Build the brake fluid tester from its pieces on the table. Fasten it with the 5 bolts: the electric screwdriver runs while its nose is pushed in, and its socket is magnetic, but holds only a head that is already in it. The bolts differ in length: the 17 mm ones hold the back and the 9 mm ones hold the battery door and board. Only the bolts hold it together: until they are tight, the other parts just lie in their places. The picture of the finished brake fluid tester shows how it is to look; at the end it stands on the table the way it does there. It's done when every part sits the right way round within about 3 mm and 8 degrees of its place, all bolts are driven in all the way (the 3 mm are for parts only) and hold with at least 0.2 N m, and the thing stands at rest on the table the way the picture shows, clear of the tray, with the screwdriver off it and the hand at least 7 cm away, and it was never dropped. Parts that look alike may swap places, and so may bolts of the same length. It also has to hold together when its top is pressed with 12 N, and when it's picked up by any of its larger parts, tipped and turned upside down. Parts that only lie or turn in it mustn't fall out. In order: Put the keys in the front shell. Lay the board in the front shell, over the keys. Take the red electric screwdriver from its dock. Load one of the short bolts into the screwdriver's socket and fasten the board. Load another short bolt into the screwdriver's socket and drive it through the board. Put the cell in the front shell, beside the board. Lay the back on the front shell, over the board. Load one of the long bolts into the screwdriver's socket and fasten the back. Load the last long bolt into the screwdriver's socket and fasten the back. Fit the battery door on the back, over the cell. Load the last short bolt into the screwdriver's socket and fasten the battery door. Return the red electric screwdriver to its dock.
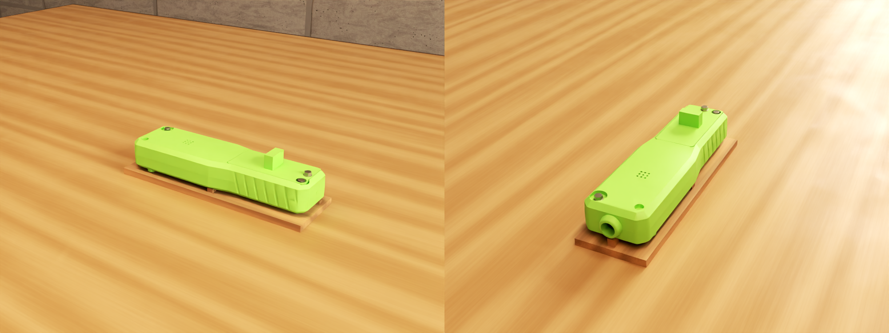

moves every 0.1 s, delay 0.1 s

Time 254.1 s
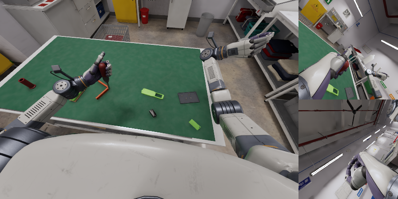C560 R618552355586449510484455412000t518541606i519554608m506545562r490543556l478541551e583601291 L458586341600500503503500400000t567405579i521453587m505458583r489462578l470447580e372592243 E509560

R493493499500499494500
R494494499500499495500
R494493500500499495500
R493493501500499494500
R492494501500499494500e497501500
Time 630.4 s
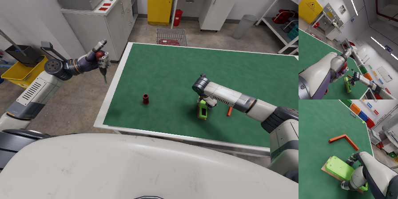C560 R598656331501600503596499471061t515508625i524585626m506585625r490540566l479539560e619585274 L460572339595500470470501405000t565404579i521465574m505469564r489473559l472461572e372591258 E509560

R499495500
R500490500
R501485499
R501480499e505489500
R501479500
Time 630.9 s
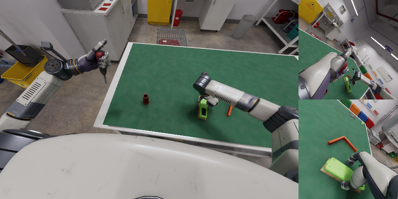C560 R598650331501600503596499471061t515508625i524585626m506585625r490540566l479539560e621583274 L460572339595500470470501405000t565404579i521465574m505469564r489473559l472461572e372591258 E509560

R500483500
R499489500
hold
hold
hold
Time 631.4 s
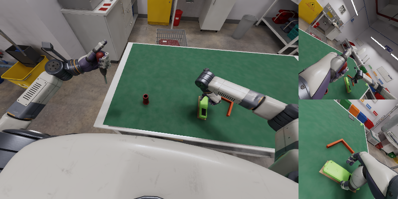C560 R597645331501600503596499471062t515508625i524585626m506585625r490540566l479539560e622581274 L460573339595500470470501405000t565404579i521465574m505469564r489473559l472461572e372591258 E509560

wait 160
R500499500 L501500500
R500498499500498501500 L506502499500500500500
R500496498500494501500 L512504497501501499500
R500493497500489500500 L523508496501501497500
R499490497499485500500 L534513496501502496500
R499488496499482500500 L541515495502502496500
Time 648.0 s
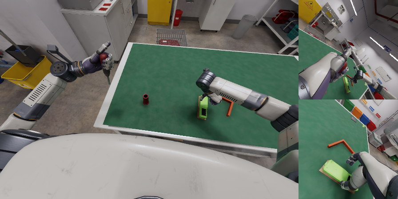C560 R597643331501600503598500482062t515508625i524585626m506585625r490540566l479539560e624579272 L467575338595497468468502405000t565404579i521465574m505469564r489473559l472461572e377597260 E509560

R498487496500481500500 L545515495502502495500
R498487496500481500500 L546515495501502495500e525527513
R499487496500480500500e512486489 L546516495501502495500
R500487496500481500500 L544517495501502496500
R499486496500481500500 L544517494501502495500
